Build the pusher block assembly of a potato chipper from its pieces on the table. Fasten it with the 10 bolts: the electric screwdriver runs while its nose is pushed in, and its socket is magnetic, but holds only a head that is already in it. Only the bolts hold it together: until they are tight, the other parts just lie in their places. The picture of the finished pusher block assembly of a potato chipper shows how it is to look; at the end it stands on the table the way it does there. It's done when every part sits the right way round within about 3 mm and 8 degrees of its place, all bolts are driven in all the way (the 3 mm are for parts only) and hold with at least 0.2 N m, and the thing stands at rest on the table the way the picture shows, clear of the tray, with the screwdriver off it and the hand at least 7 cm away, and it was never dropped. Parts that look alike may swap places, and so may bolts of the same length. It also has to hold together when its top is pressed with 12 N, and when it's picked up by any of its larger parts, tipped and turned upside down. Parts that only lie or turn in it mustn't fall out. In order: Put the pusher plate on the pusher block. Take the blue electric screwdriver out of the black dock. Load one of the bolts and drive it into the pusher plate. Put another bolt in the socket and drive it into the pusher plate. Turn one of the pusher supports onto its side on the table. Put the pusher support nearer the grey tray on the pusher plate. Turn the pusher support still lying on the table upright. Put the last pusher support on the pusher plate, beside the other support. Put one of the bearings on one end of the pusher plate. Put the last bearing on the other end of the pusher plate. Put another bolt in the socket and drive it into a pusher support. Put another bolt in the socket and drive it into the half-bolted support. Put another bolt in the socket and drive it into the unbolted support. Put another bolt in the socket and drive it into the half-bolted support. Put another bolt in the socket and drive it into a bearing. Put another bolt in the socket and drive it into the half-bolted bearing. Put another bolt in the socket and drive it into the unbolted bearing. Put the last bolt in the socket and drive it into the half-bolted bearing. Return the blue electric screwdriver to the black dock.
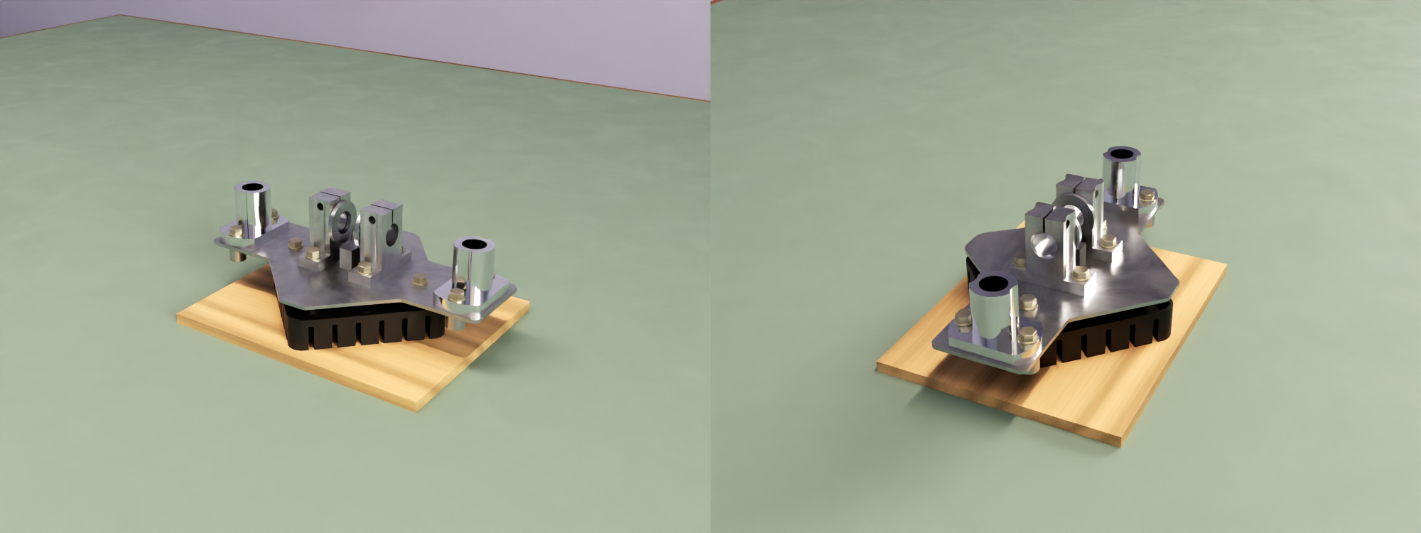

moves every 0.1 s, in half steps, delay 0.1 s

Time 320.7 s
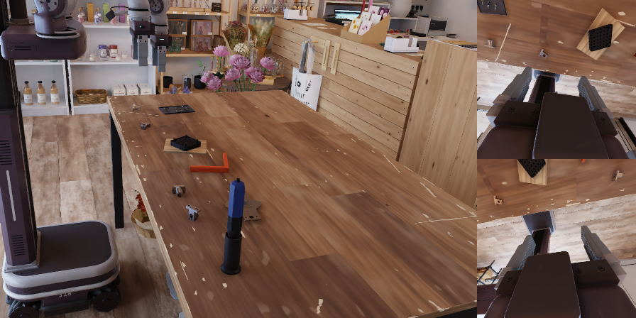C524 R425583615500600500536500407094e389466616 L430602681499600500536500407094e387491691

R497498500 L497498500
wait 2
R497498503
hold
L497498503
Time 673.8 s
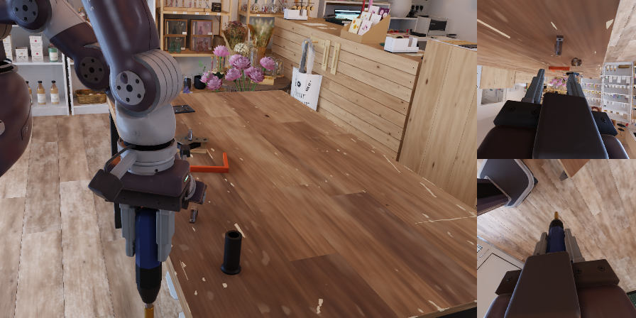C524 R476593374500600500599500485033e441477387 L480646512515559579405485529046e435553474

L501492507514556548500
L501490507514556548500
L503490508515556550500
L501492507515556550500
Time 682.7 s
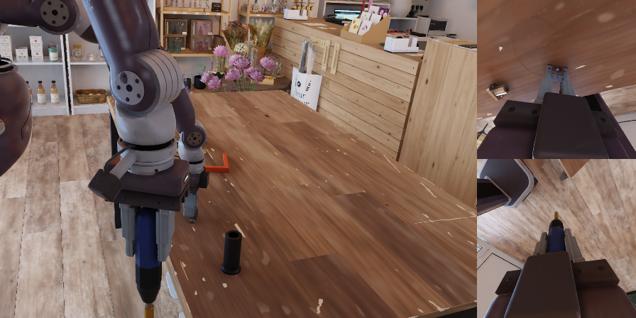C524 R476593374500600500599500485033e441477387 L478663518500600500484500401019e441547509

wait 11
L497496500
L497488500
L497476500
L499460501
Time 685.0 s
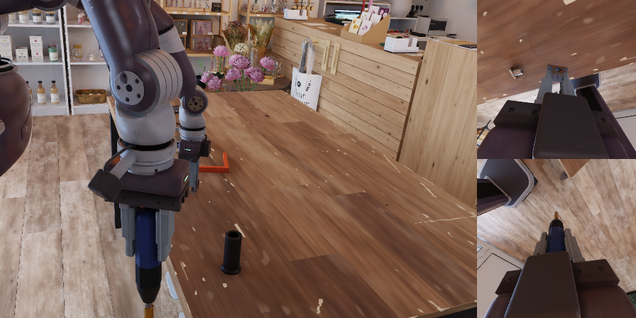C524 R476593374500600500599500485033e441477387 L478639518500600500484500401019e440523509

L499494501
hold
hold
hold
B500501500
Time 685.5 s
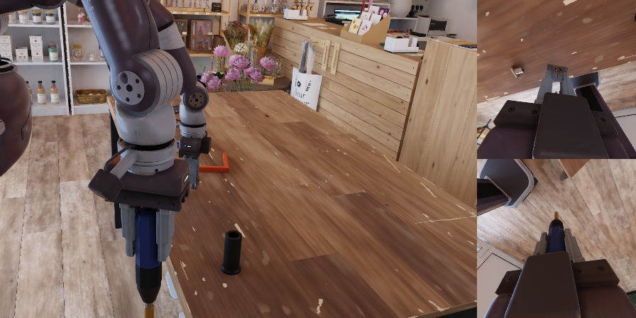C524 R476593374500600500599500485033e441477387 L478638519500600500484500401019e439523509

B501505500
L496498501 B502513500
B503522500
B505530500
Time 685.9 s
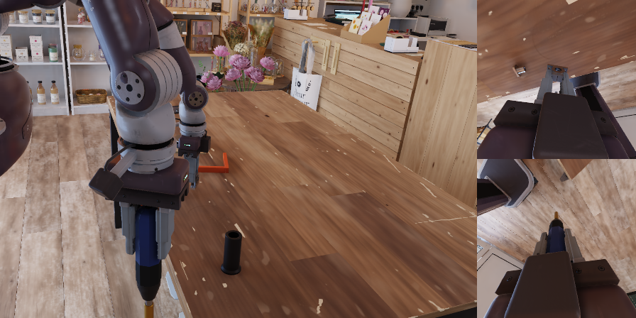C524 R475593378500600501599500484033e439476392 L477638523500600501484501401019e438523514

B506538500
B507545499
B508551499
B510557500
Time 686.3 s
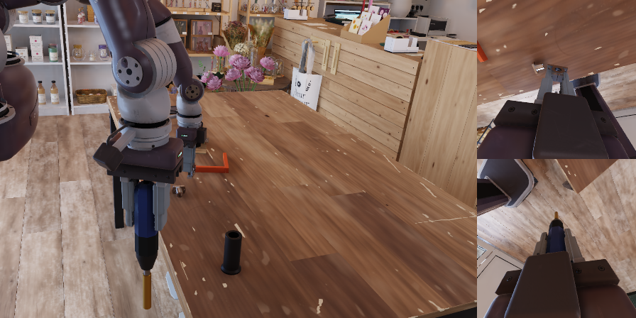C524 R471593397500600500599500484033e435476411 L473638542500600500484500401019e434523532

B510562500
B510565499
B511569499
B512571500
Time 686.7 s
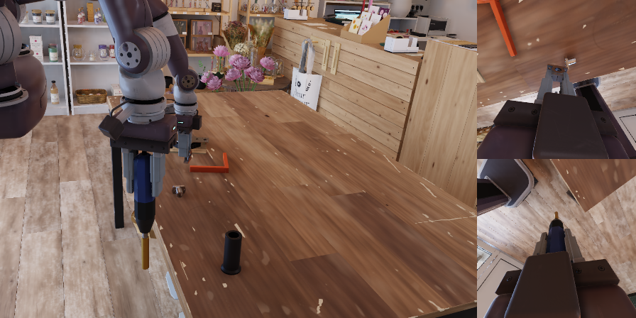C524 R465593424500600500599500484033e429476437 L467638569500600500484500401019e429523559

B512572500
B511571499
B511570499
B511568500
